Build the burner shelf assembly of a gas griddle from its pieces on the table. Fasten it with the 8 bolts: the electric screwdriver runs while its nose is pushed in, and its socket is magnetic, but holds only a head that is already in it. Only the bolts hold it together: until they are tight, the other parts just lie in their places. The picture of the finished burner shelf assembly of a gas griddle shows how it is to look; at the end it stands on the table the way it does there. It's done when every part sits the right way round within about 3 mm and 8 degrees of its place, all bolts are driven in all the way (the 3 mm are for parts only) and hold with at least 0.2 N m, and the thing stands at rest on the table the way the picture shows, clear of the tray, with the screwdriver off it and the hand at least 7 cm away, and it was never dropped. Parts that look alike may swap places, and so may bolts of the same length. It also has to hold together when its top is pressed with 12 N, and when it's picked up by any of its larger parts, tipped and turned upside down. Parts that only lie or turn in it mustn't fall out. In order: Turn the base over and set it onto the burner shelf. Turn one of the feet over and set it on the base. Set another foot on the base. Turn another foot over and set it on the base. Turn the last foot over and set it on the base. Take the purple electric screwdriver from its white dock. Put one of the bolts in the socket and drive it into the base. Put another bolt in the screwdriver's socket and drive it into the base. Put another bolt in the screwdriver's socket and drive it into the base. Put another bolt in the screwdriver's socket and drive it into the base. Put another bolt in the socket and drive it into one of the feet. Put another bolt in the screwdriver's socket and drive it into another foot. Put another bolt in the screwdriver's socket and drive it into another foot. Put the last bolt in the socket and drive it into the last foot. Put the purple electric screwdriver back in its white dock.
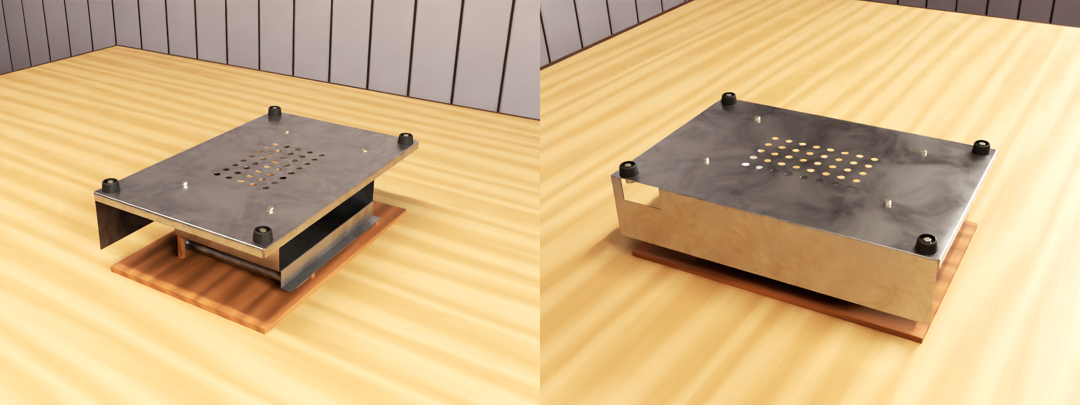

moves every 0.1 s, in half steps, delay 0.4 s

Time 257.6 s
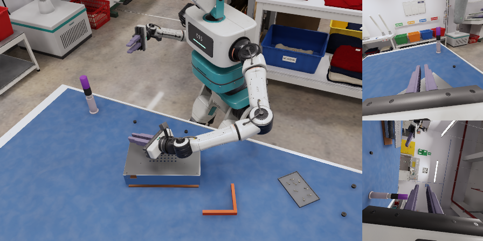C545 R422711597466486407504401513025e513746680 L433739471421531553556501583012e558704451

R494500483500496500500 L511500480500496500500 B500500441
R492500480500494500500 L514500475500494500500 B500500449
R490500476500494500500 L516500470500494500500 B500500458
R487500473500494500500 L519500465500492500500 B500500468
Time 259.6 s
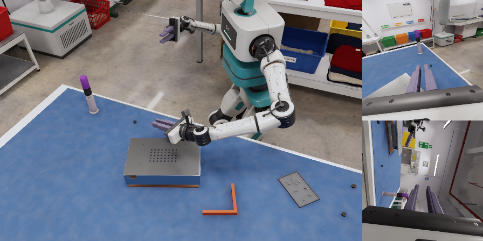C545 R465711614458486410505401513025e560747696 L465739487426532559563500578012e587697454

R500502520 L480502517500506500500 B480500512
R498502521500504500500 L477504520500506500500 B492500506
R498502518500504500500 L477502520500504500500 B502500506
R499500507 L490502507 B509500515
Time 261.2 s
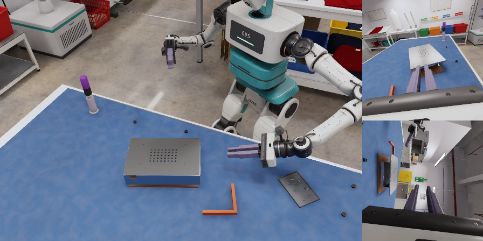C545 R476711551508486401498401514025e518747669 L538739440406532515516500599012e660693469

R491500517500504500500 L475498503500504500500 B525502553
R489500520500506500500 L469500503500506500500e482508482 B520501543
R484500527500508500500 L460500503500508500500 B515500532
R479500532500510500500 L452498503499508501500 B510500521
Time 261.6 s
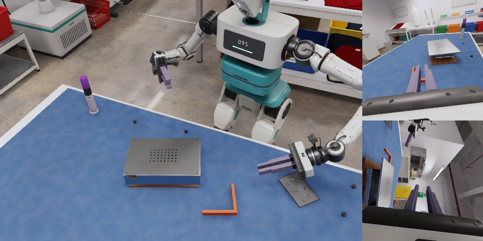C545 R477711514530486406495401513025e492748639 L563739421405532494493500600012e675693477

R477500534500510500500 L446502503500510500500
R479498532500510500500 L449500503500510500500
R481498530499508501500 L456498504500508500500
R489500517 L475500503
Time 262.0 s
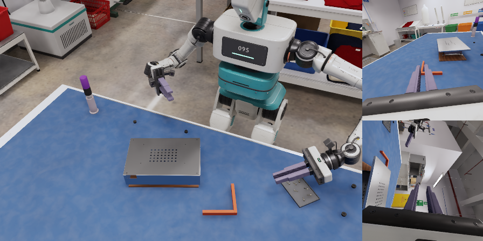C545 R479711497539486409493401512025e482748622 L573739411406531485484501599012e679695479

R496500504500502500500 L489500500
R499500501
hold
hold
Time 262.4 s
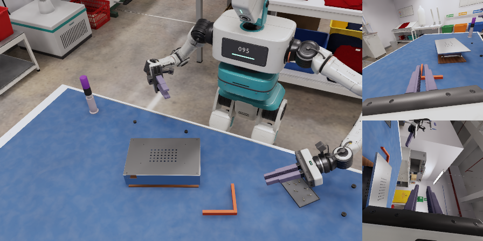C545 R474711502533486407495401513025e486747626 L563739411405531490490501599012e674699474

hold
hold
hold
hold
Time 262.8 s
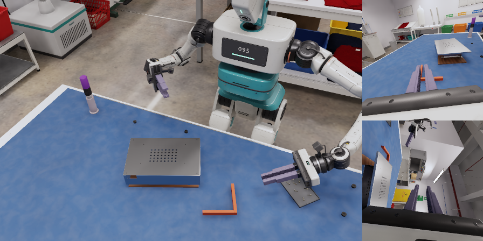C545 R474711503533486406495401513025e487747627 L562739411405531490490500599012e673700473

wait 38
R493510504500496511500
R482524510500488525504
R469542520500480542500
R459558529500476554500
R453566532498472561500
R452570531500470565500
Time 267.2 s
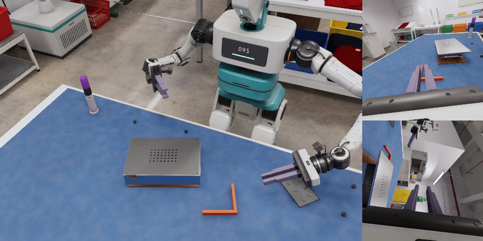C545 R473712503536488407501401513025e486747626 L562739411405531490490500599012e673700473

R446570531501472566500
R442568532500472565500
R440570534500472565500
R439574535501472564500
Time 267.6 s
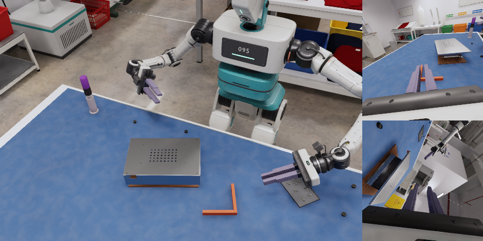C545 R463725509554506416538410518029e476744621 L562739411405531490490500599012e673700473

R436570535501472564500
R433564535501472566500
R433564535501472566500
R436564532500472565500
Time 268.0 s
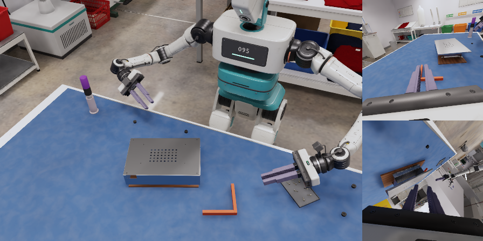C545 R450741517561534428572438531029e463736616 L562739411405531490490500599012e673700473

R448564527500476554500
R460564520500484540500
R477554511500490523500
R491538506500496508500
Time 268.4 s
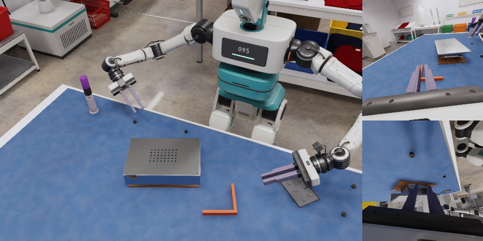C545 R436756524551562441584478549029e456728615 L562739411405531490490500599012e673700473

R499520501
R501508501
hold
hold
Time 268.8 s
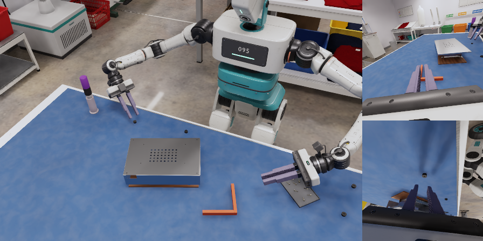C545 R428768528540574445581500559029e456727616 L562739411405531490490500599012e673700473

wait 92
R500504500 L493498507497504500515
R500516503 L479492524490512501500
R499526504e509514497 L462484544482524501500
R497530503 L445478561475534500500
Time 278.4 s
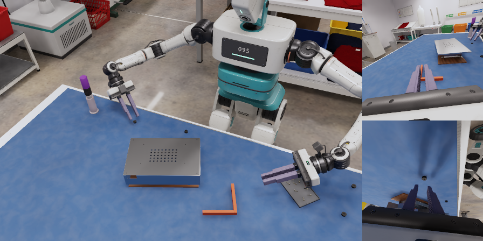C545 R428770528540574445581500558029e457728616 L562739411405531490490500599012e673700473

R500524500 L433472569469540500500
R501518499 L429470573467542501500
R501510499501500501485 L430470575469542503500
R500504500 L432474576469542503500
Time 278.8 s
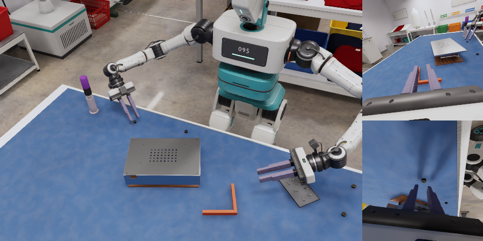C545 R428773529540574445581500558029e457729616 L557737416405530497500508600027e672700472

L429476576467542501500e439494464
L426476573467542501500
L427476572467542501500
L433480572467542501500
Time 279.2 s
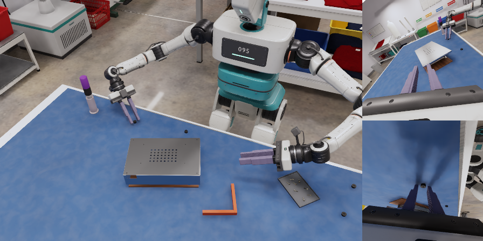C545 R428777529539574445581500558029e458731615 L542731432407531520530532590027e663702466

L437480570467542501500
R500500500499500499495 L436478569467542501500
R500492500 L439478569470538501500e412468483
R501480499 L446480568476530501500
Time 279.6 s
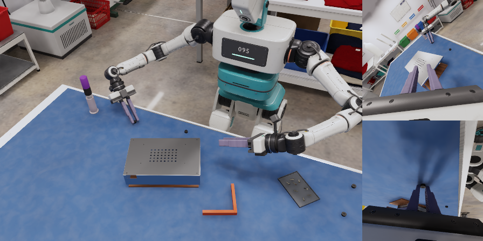C545 R428777529539574446581500558017e458731616 L526726448417538540555552565027e648701458

R510464496496496504500 L463484559484520501500
R526450486489486511500 L483490545493510501500
R544442473482476518500 L496494530
R564442462473466524500 L499498513
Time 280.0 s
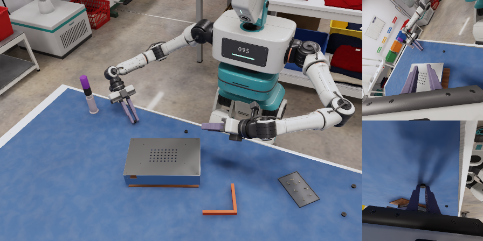C545 R428777529540574445581500558017e458731616 L512721464432549554570564531027e628696453

R574444455467460530500e520524500
R572446454464458532500
R574446452463458531500
R574446452463458531500
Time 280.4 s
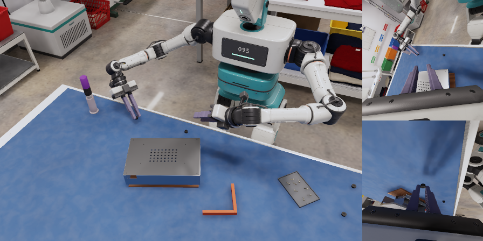C545 R434767526539573443575511566017e459729618 L507719474437553556572567518027e622694452

R577448452464458532500
R582450452466458531500
R585448455466456531500
R585444455464456532500e495514460
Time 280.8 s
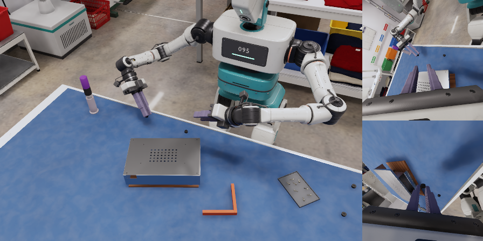C545 R450754516541567437545545577017e462734617 L507719474437553556572567519027e622694452

R582444455463458531500
R579446455463458531500
R578448454464458532500
R578448454464458532500
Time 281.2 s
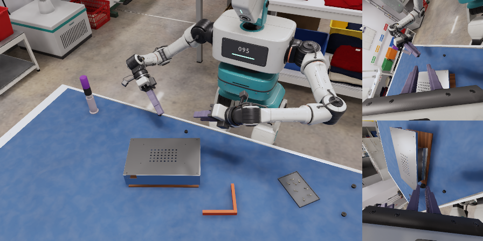C545 R468743505546560435505572570017e462736612 L507719474436553556572567519027e622694452

R578448457466458531500
R575450459466460531500e492500418
R567456465469464528500
R555466471474470522500
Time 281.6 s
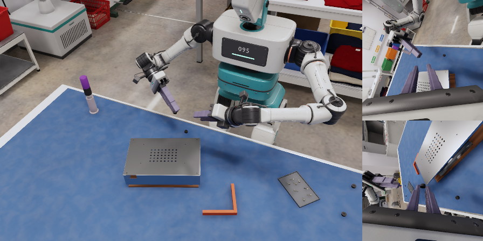C545 R486731495553555435466584543017e459738600 L507719474436553556572567519027e622694452

R535476479483480514500
R516488490
hold
R499502501500500500500
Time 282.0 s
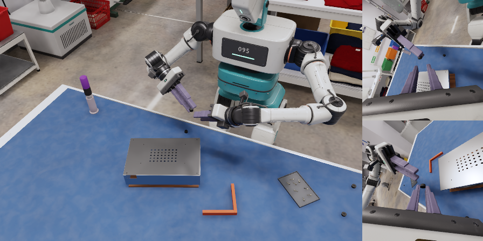C545 R503720487560552439438579506017e456737583 L507719474436553556572567519027e622694452

hold
R500500500
hold
hold
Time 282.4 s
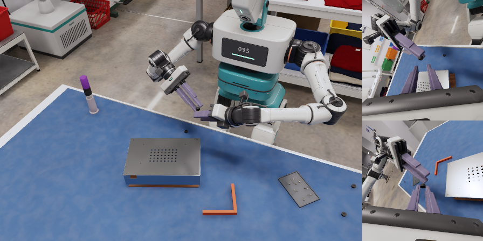C545 R508717484562551440434575495017e456736577 L507719474436553556572567519027e622694452

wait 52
L501500501
L500500506
L496498510
L494496514
L496496518
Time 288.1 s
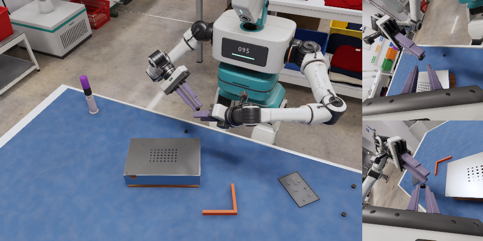C545 R508717484562551440433574495017e456736577 L507719474436553556572567519027e622694452

L498498518
L498498516
L497498511
L499498510
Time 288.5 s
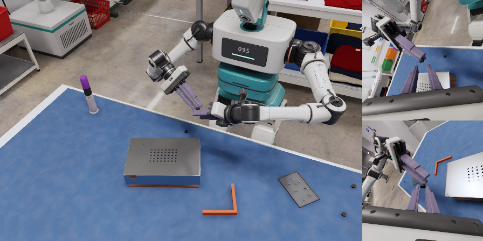C545 R508717484562551440433574495017e456736577 L506718477436553556572567519027e622694452

hold
hold
L500500500499500499486
hold
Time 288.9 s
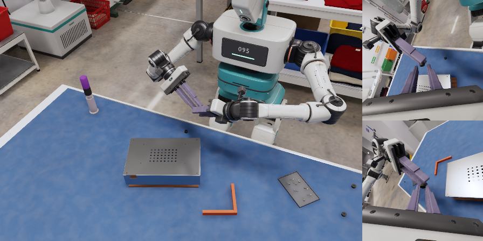C545 R508717484562551440433574495017e456736577 L505718480436553556572567519027e622693452

L500500500500500500500
hold
hold
hold
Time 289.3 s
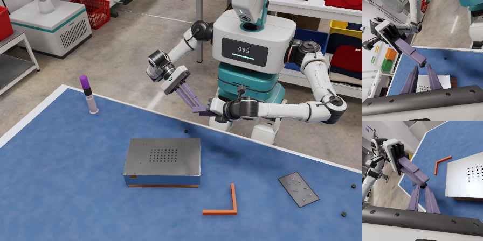C545 R508717484562551440433574495017e456736577 L505717481437553556572566519027e622693452

L500500500500500500496
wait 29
R500500500500500500514
R500500500500500500510
hold
hold
R499500504 L501500496
R498498516 L504502484
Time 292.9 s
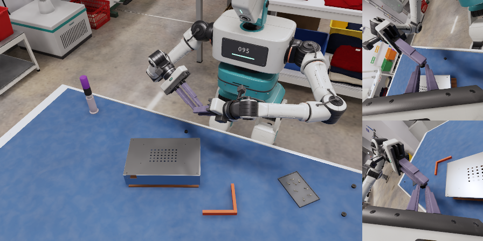C545 R508717484562551440433574495017e456736577 L505717481437553556572566519016e622693452

R496502527504504499500 L506508469490502501500
R490514532513510493500 L506520455473508504500
R488528534524518485500 L503534443455512505500
R486542531537528478500 L499544439441514505500e496474499
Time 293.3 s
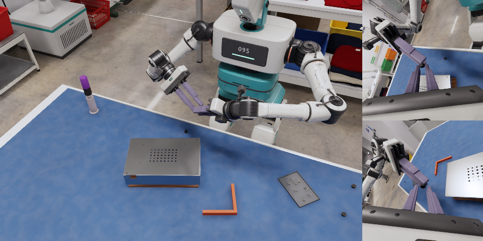C545 R508717484562551440433574495027e456736577 L505717480437553556572566519016e622693452

R484554530547534473504 L498548438432516508500
R483562528552536471500 L493548436429518508500
R484564527552538471500e504502527 L490546433429518508500
R484562527552538471500 L488542436428518509500
